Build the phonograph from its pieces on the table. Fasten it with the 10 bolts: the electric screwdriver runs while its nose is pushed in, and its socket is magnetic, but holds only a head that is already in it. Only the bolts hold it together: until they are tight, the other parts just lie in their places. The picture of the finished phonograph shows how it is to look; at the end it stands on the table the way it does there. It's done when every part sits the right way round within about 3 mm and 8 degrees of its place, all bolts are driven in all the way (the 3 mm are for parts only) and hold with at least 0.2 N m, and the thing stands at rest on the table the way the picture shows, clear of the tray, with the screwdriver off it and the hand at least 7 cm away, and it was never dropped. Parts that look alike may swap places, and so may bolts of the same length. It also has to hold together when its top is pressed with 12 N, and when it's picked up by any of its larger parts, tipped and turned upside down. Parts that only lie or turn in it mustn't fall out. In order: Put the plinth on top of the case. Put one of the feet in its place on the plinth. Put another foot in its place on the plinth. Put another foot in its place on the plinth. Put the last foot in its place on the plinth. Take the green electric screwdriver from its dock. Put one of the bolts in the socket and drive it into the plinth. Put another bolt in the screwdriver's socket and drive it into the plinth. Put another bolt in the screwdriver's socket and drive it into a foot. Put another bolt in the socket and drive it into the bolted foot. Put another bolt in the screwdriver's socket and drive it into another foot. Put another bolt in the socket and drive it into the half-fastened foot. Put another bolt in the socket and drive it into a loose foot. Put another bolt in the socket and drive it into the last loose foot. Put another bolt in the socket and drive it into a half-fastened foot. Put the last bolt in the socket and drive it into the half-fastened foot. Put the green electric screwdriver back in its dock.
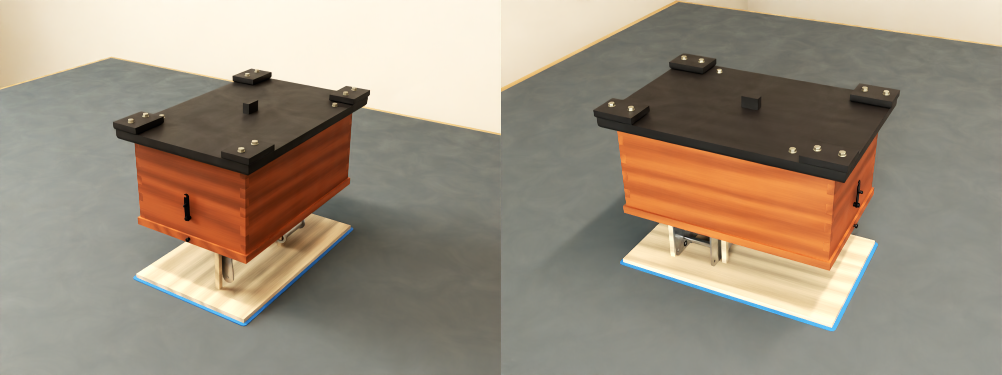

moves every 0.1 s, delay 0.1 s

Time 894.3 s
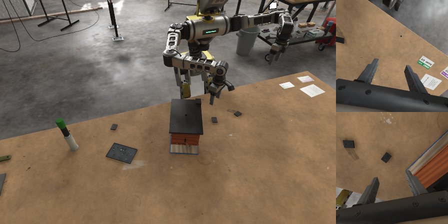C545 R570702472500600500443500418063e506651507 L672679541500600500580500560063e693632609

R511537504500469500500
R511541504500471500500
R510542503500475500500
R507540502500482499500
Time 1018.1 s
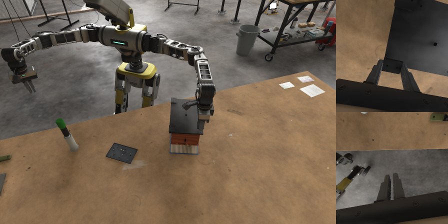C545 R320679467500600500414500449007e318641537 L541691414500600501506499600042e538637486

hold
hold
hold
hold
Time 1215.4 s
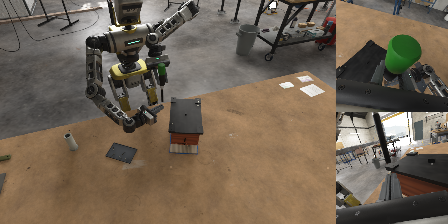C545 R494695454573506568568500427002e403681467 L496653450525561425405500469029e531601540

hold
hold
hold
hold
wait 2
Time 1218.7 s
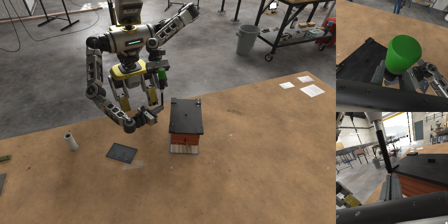C545 R494695454573507568568500427002e403681467 L495658450525561425405500469029e531602539

L500505500
L500505500
L500505500
L500506501
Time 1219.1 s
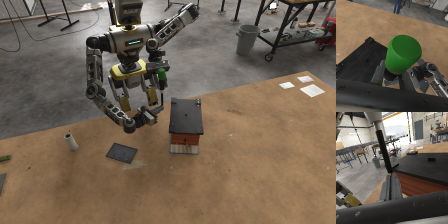C545 R494696454573507568568500427002e403681467 L495659450525561425405500469029e531603538

L501506500
L501506500
L500506499
L500506500
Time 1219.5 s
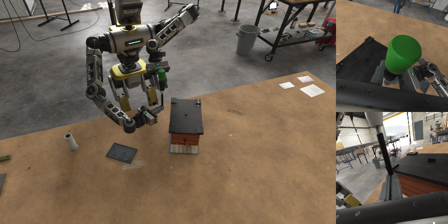C545 R494696454573507568568500427002e403681467 L496660450524561424405500469029e532603538

L499505499
L500504499
L500500500
L500497500
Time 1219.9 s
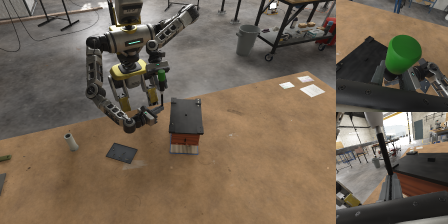C545 R494696454573507568568500427002e403681467 L495661449525561425405500469029e531604538

L500497500
L500497500
hold
hold
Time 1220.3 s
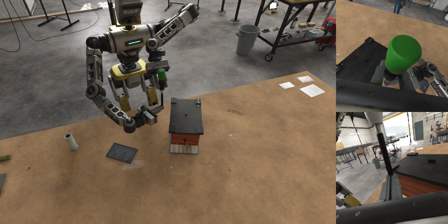C545 R494695454573506568568500427002e403681467 L495659450525561425405500469029e531603538

hold
hold
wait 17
R500500500500500500514
R500500500500500500507
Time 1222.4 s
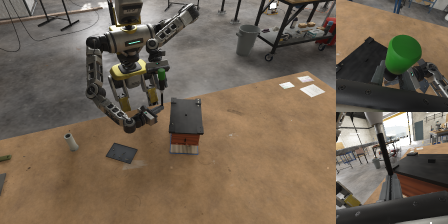C545 R494695454573506568568500427005e403681467 L495659449525561425405500469029e531603538

R499500500500500500495 L500498501
R493500495500500500495 L500490501e498493504
R486501488500500501500 L502481503
R482506484504501511500 L511479513
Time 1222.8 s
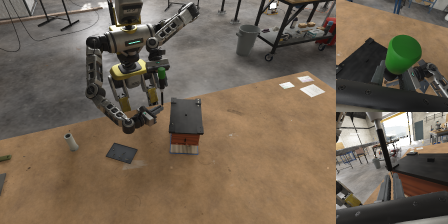C545 R492695453573506568568500427007e403681467 L496656450525561425405500469029e531602539

R481512484508503522500 L521482525
R481514485510504528500 L528487532e525495537
R481513486511505530500e490483491 L529493534
R481513486511508531500 L524497527
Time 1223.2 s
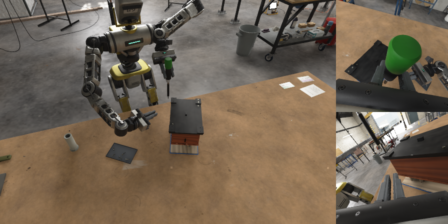C545 R484700446571522567560531426007e400677464 L505650461524561424405500469029e539599550

R482513487510509530500 L516498518
R484513488510510529500 L508499509
R486513488510512529500
R486512488509514529500 L500500501
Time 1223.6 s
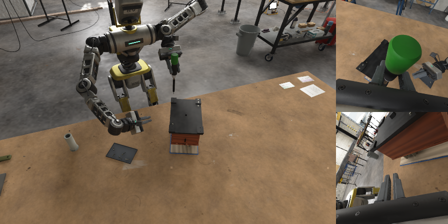C545 R476706440566543562527563427007e395670462 L511649467525561425405500469029e545600560

R486511489508515528500
R487510489508516527500
R487509489507518527500
R487509489506519526500
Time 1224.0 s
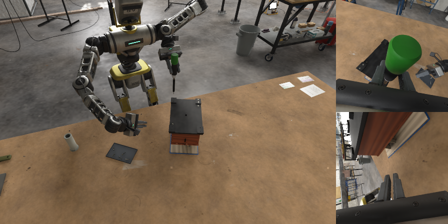C545 R470711435557562554480574436007e393665460 L511649468525561425405500469029e546600560

R487509490506520525500
R487510490505522524500 L500499500
R487509489504523524500
R487509489503523523500
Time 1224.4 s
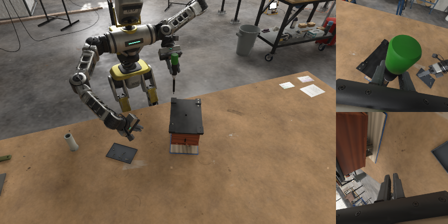C545 R465715431547577543436563456007e391660459 L511649467525561425405500469029e546600560

R487509489502524522500
R486510488501526521500
R486509488500526520500
R485509487499527519500
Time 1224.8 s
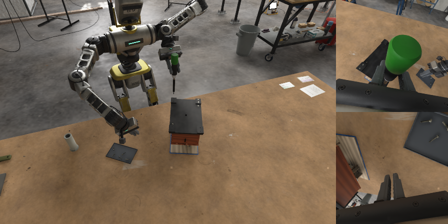C545 R459719425533590530408538488007e390655458 L511649467525561425405500469029e546600560

R484510487498528518500
R482510486497528517500
R482510485496528516500
R480512484494529514500e502491500
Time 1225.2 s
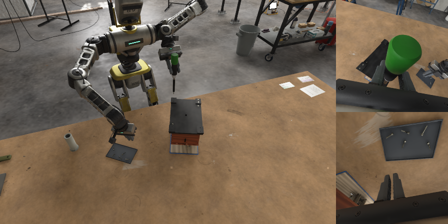C545 R451723419517597516405513527007e391652458 L511649467525561425405500469029e546600560

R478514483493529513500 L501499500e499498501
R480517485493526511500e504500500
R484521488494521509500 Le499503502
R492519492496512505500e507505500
